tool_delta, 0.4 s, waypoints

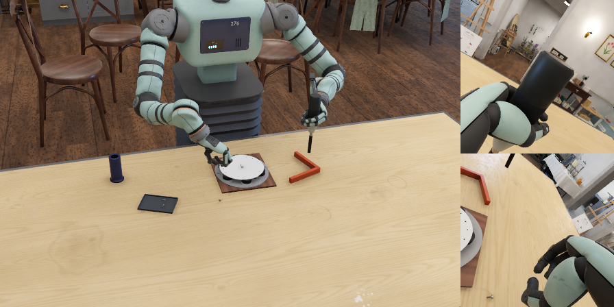R -20 915 1376, 3 100 3, 93 -2 -37, 2, tips 15 29 90, 16 51 92, 5 37 62. L 249 806 1483, -80 19 -57, -59 -5 80, 0, tips 12 -37 102, 19 -49 103, 5 -42 103. Base. Camera 1050, 1 53 85, 100 -2 0

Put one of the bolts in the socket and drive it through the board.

R500499548501498467500t500500500i500500500m500500500 L500500499500500500500t500491497i500503499m500503499
